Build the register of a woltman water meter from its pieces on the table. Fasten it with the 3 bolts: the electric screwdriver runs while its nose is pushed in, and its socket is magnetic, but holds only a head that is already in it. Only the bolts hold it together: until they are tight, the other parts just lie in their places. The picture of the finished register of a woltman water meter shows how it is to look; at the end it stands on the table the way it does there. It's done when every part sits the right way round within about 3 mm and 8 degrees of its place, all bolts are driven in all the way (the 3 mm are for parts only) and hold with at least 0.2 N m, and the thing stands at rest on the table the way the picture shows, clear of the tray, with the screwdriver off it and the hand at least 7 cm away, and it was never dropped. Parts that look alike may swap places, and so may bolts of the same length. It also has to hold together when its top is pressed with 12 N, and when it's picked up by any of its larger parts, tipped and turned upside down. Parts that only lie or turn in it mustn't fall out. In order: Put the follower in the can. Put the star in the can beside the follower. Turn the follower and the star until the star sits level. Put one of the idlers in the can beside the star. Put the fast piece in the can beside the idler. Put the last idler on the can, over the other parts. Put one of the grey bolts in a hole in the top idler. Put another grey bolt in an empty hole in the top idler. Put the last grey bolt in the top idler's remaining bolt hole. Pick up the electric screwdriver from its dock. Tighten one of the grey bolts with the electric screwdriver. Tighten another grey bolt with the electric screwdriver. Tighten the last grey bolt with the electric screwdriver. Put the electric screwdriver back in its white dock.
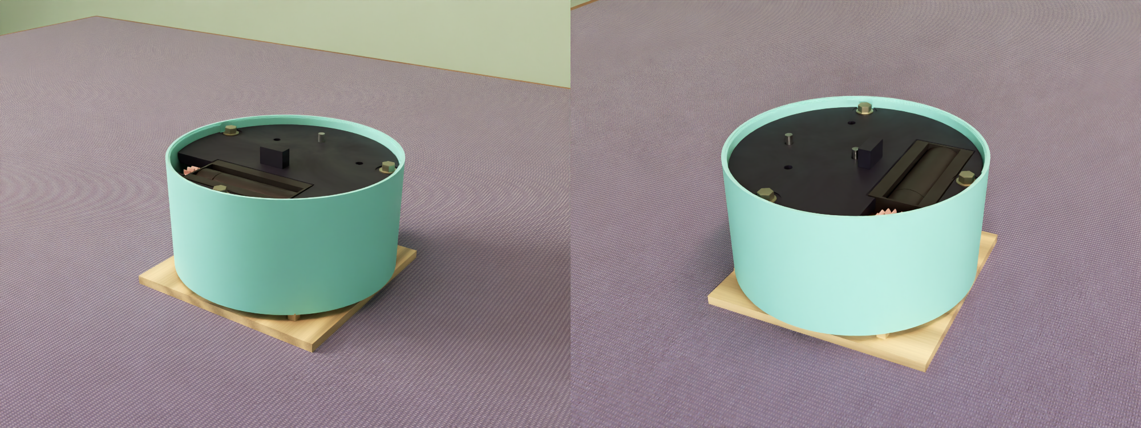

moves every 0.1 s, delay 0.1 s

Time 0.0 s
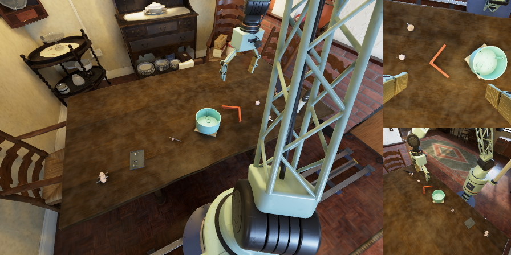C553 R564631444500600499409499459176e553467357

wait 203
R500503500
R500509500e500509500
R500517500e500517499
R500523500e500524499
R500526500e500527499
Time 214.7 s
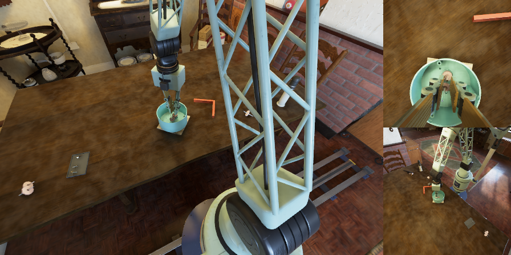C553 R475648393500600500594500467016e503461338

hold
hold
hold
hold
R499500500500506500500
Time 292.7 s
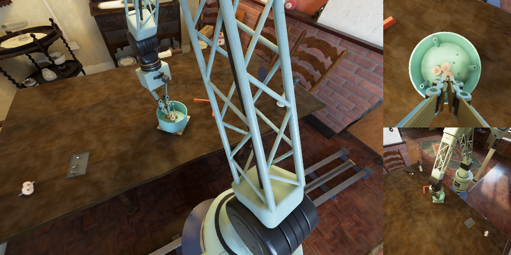C553 R465649393513599493427504431003e491467342

hold
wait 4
R500500501499500500500
R501501501
hold
R501501500499500499500
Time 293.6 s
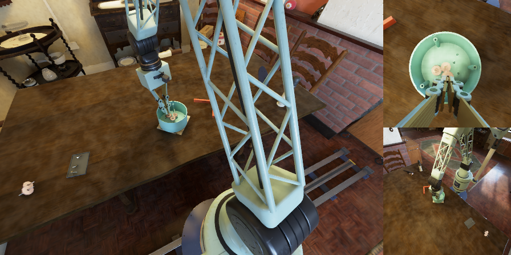C553 R465649393512599492427503431003e491468342

hold
hold
R501501501
R500501501
R499501500
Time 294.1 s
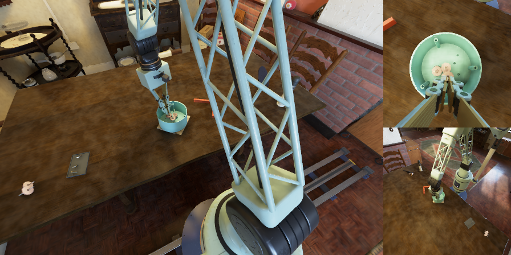C553 R465649393513599491427504431003e490468343

hold
hold
hold
R500501500
hold
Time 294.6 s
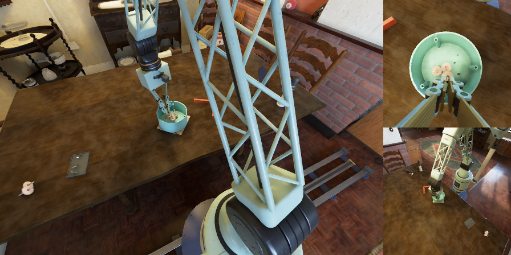C553 R465649393514599491427504431003e490468343

hold
R500501501
hold
hold
hold
hold
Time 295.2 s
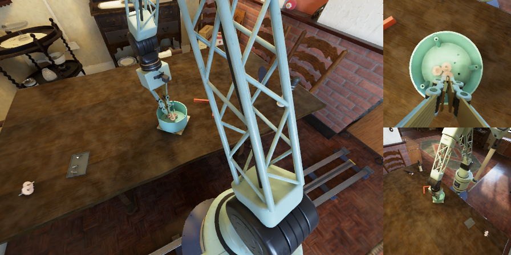C553 R465650393514599491427504431003e490469344

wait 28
R500500499501500501500
R501499499502498503500
R502498498503497505500
R503499498502497505500
R503500499502498504500
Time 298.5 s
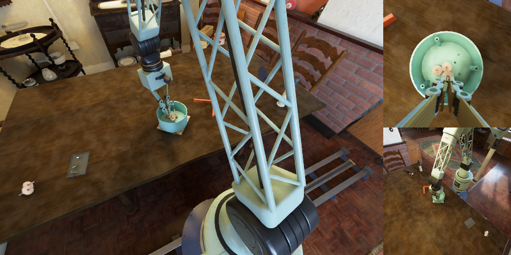C553 R465649393510599494429503430003e492467342

R502500499501502502500
R501500500501506502500
R501500499501507502500
R502500498501505502500
R501500498501500502500
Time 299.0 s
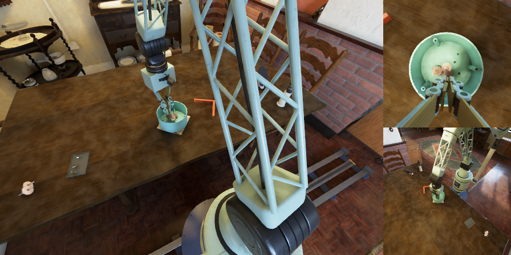C553 R466649392504600497425501433003e495465340

R501500499501497501500
R501500499501497501500
R500500499500498501500
hold
R500500500
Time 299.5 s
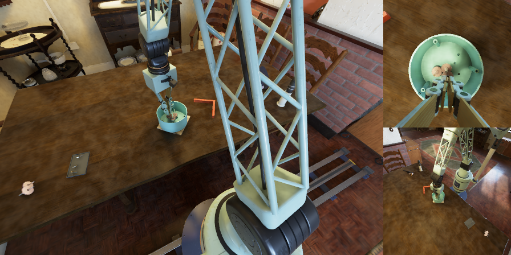C553 R467649392502600499427501432003e497463339

hold
hold
hold
hold
hold
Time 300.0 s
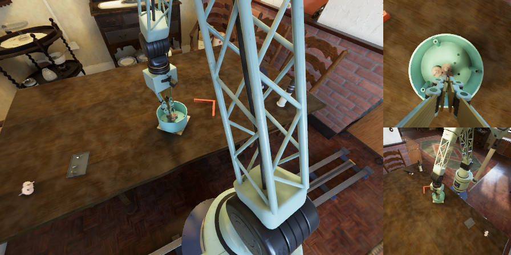C553 R467649392502600499427500431003e497464339

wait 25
R497500501498501497500
R496500502496503494500
R495501503497514492500
R497501503499527492500
R499501502501533495500
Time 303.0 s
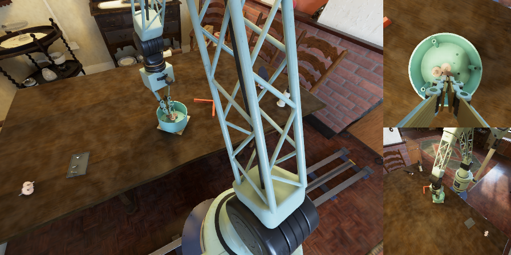C553 R466649392507600495424502435003e493466341

R501501501503533498500
R502500499503520501500
R503499499503505503500
R502499499502498504500
R502499499502497504500
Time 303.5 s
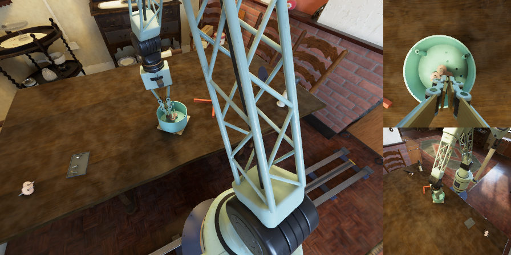C553 R466649393511599494403509476003e493467342

R501500500502501503500
R502500500501505502500
R501500500501507502500
R501500499501506502500
R501500499502501502500
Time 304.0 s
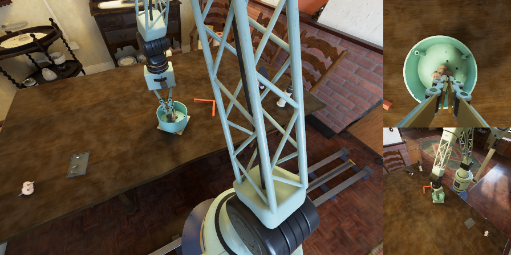C553 R467649393504600497402504480003e496465340

R501500499501497502500
R500500499500496501500
R500500500500498501500
hold
hold
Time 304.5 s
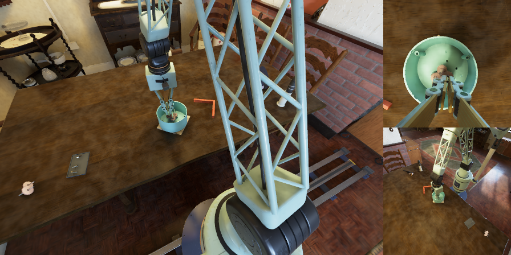C553 R467649392502600499402502478003e497464339

hold
hold
hold
hold
hold
hold
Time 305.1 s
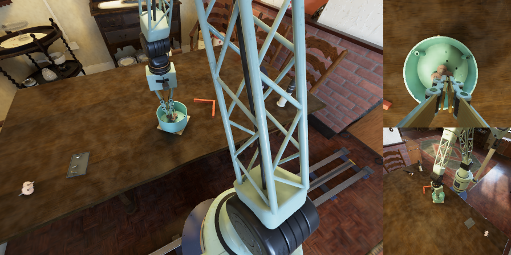C553 R467649392502600499402501478003e497463339

hold
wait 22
R498500501498501497500
R497500502496500494500
R495502502494486493500
R495502502494469495500
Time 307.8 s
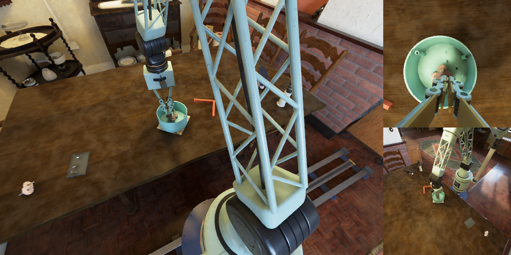C553 R467649393507600495403506476003e495465341

R495501501494460499500
R497500499495459502500
R498500498496459503500
R498500498496460504500
R499500499495459503500
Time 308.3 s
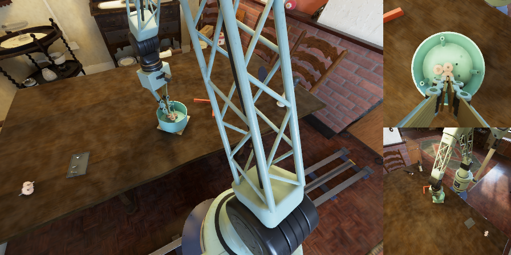C553 R465649393512599493444501417003e491468343

R500500498495459503500
R500500498495459503500
R500500497496460503500
R501500498498473503500
R502499498501488503500
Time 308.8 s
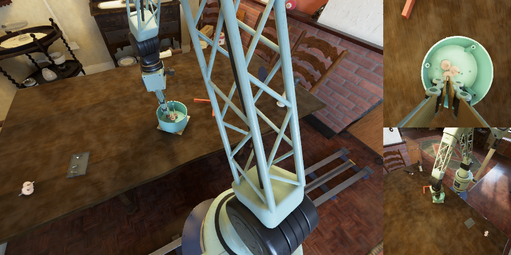C553 R465649392511599493516491402003e491467342

R503499498502496504500
R502499498502498504500
R502499499502501503500
R502500500501505502500
R502500500501506501500
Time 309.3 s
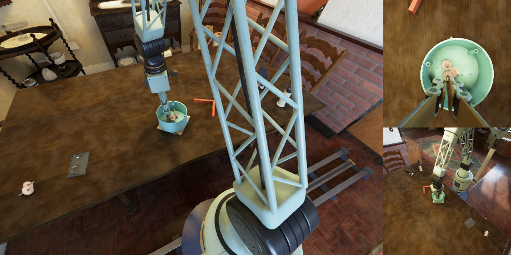C553 R466649391506600497522495403003e494465339

R501500500501506501500
R501500500502501501500
R501499500502497502500
R501499499501496502500
hold
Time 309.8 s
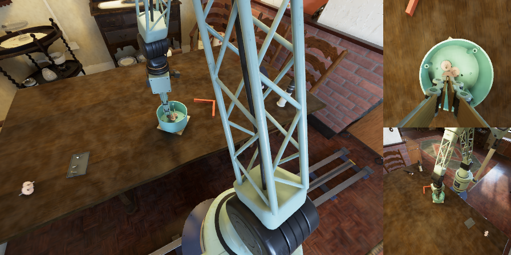C553 R467649391502600499518499402003e496463338

R500500500500499500500
hold
hold
hold
hold
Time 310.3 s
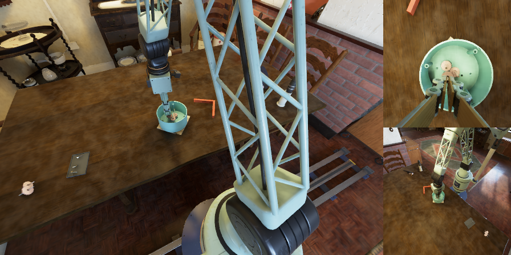C553 R467649391502600499519499402003e497463338

hold
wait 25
R498500501498499497500
R495500502496499494500
R495501503496510492500
R496502504499524492500
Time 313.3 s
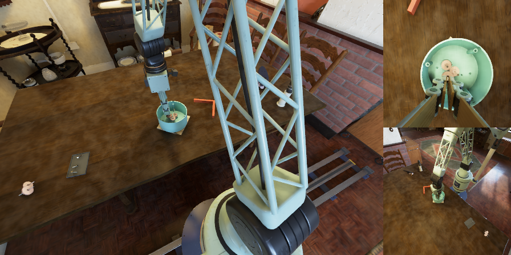C553 R466649391507600495519494402003e495464339

R498502504501532494500
R499501503503534496500
R501500501504523500500
R502500499504507503500
R502499498503498505500
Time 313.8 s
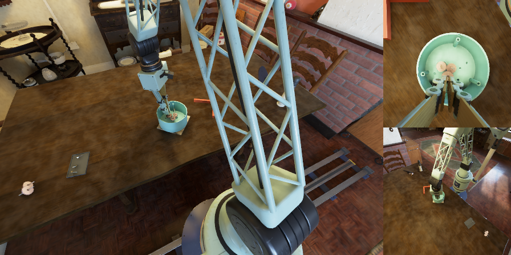C553 R465649392511599493470497405003e491467342

R502499498502497504500
R502498499501500503500
R501499500501504502500
R502500500501507502500
R501500500501507502500
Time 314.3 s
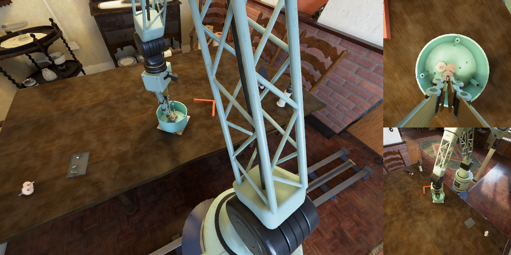C553 R466649392505600497470499404003e495465339

R501500499501503502500
R501500499501497501500
R501500499501496501500
R500500499501498501500
hold
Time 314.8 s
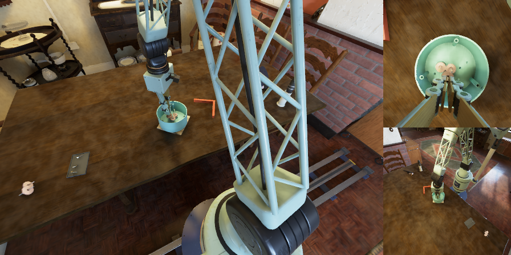C553 R466649391502600499468500405003e496463339

hold
hold
hold
hold
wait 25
R500500500500499501500
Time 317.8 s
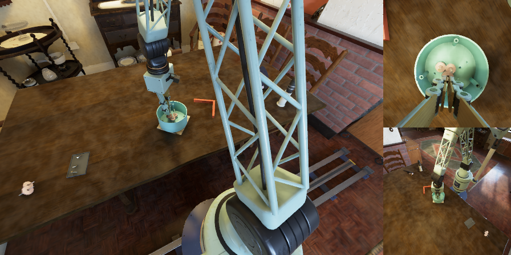C553 R466649391502600499468500405003e496463338

R501500500
R501500500500499501500
hold
R500500500500500500514
R500500500500500500510
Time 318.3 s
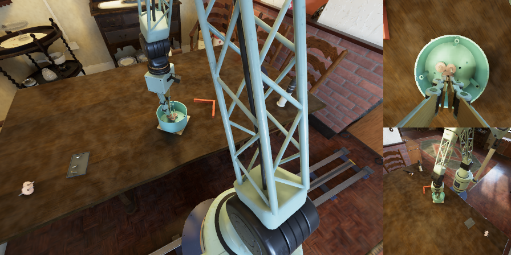C553 R467649391501600499470500405003e497463338

hold
hold
hold
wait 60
R500498500
R500495501
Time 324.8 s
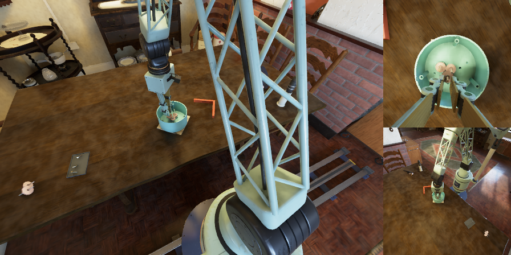C553 R467649391501600499470500405016e497463338

R500491501
R500487500
R499480498
R498475496500500500540
R494473494500499500540
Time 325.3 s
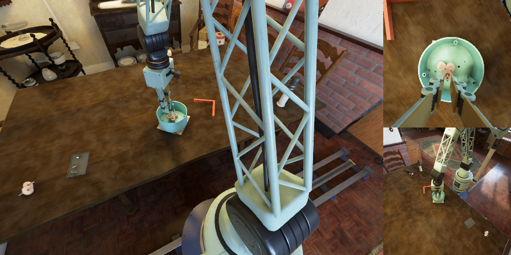C553 R466641391500600500470500405016e500460334

R489475491499497499540
R481477486499496498540
R473481482498495498537
R464486477498493499500
R458491473497492498500
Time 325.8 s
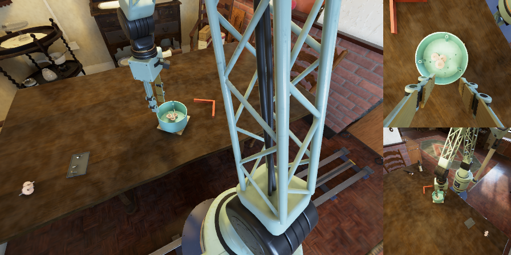C553 R459630385502600500475500403062e500454323

R454493469497491498500
R453495470497491498500
R456495469498492499500
R457496470498492499500
R457497469497492499500
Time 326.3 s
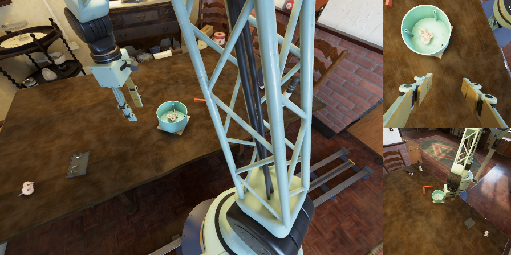C553 R433625368508600498492499400076e488455314

R455499470497492499500
R454500470498492499500
R453500470498492499500
R453500469498493499500
R454501468498493499500
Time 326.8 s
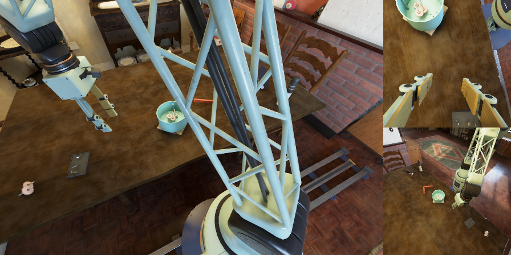C553 R409624352513599498507497400076e473459307

R455501469499493500500
R456502471499493500500
R456504471499494499500
R454506469499495499500
R453508468499495499500
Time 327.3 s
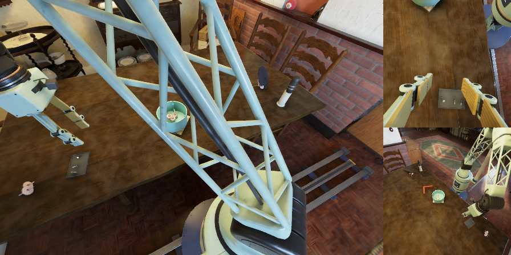C553 R388624337517599500518497402076e457466300

R454508470500494500500
R454510471500495500500
R456508469500496500500
R455509470500496500500
R455509470500495501500
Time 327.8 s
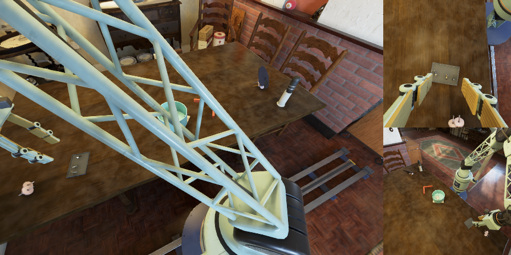C553 R362628319521598503527497404076e439477292

R455511470501496501500
R455512469501497501500
R456514469501497501500
R458514472501497501500
R462515474501497502500
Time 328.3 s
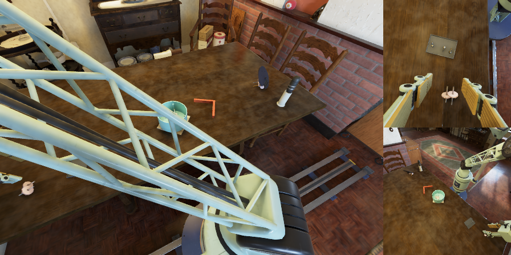C553 R338634303522597507534499406076e422491282

R468517477501497502500
R477519483
R484522488500499502500
R492522495
R498520499
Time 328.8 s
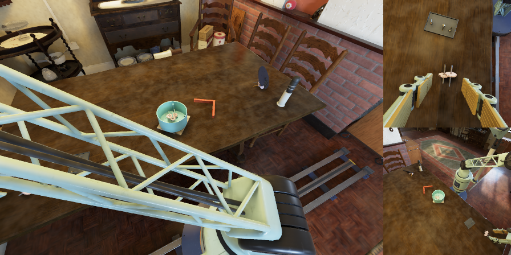C553 R325642294522597509537500407076e411505275

R501514502
R502510501500500502500
hold
R501502500
hold
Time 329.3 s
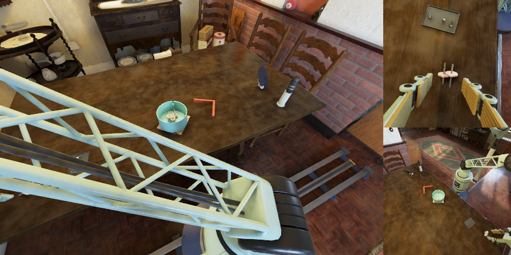C553 R325649294520597509537501407076e409506275

hold
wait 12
R501503500
R501506501500499500500
R502512501
R503516501499499501500
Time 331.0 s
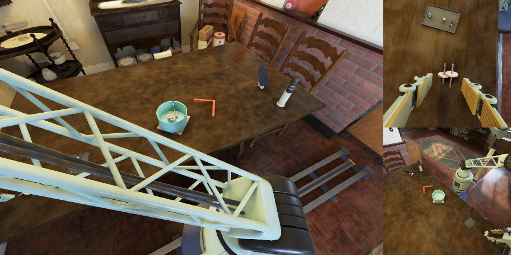C553 R326650294520598509537501407076e409507275

R503516500499499501500
R504513500
R502511500
R502509501
R502506501
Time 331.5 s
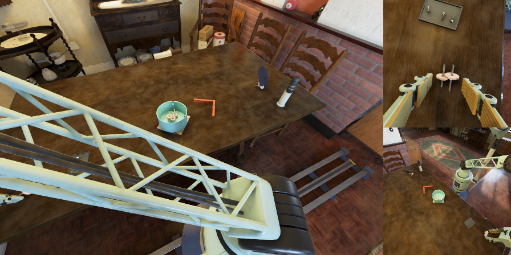C553 R327658294519598509539501408076e408509276

R502504500
hold
hold
hold
R500500500500500500460
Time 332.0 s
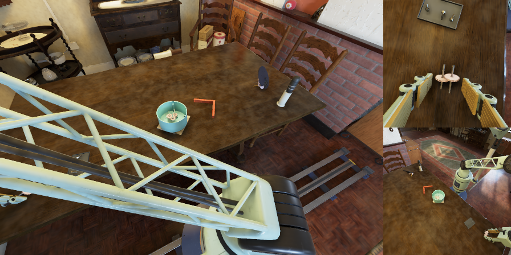C553 R328660294519598509539501408076e408509276

R500500500500500500460
R500500500500500500460
R500500500500500500460
R500500500500500500490
R500500500500500500490
R500500500500500500490
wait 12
R500497501
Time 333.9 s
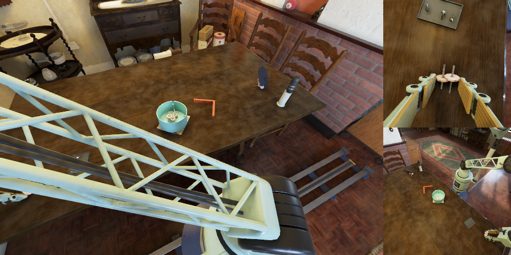C553 R328660294519598509539501408058e408509276

R500494501
R503489503499499500500
R507485506498499500500
R513481512496499499500
R518480518494498499500
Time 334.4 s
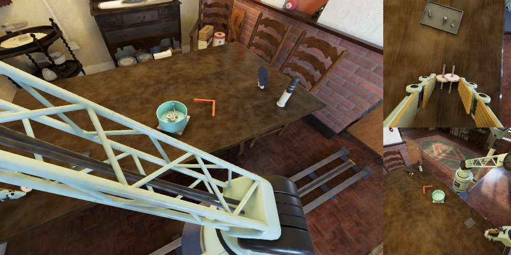C553 R330655296519598507540499408058e410506277

R526482526491498499500
R533484532489498500500
R539487536488498500500
R542489536487498501500
R543492535488498502500
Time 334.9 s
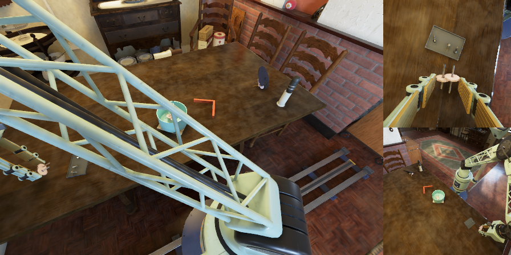C553 R346646311517598491544485412058e422494292

R543494534489498503500
R543495534489499503500
R542495535490500504500
R541496535490500505500
R541497535491500506500
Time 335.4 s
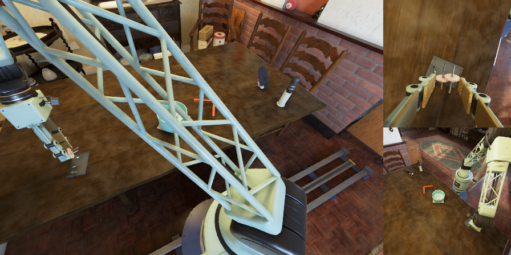C553 R369643329508596472548471417058e439484311

R541498535492501507500
R541497534493502507500
R542498535494502508500
R543501537495503508500
R542503539496504509500
